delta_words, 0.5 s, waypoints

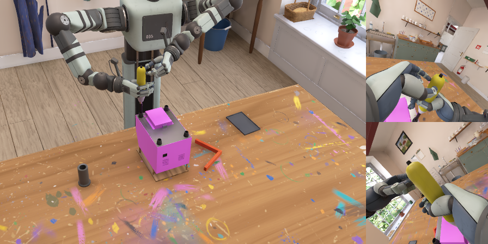R -57 885 1310, 94 -2 35, 35 -1 -94, 0, tips 12 48 96, 17 36 102, 4 32 100, -9 37 101. L -80 822 1302, -88 34 -33, -35 0 94, 9, tips 14 -23 103, 14 -53 103, 5 -37 60, -8 -34 54. Base. Camera 1218, 4 63 78, 100 -7 0

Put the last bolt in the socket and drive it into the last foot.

R down 1 tipaway 0 open 1t506515491i498486492m500500500r500498499 L left 16 down 8 near 8 open 24t498516502i499483502m500500502r500500502 B500500500
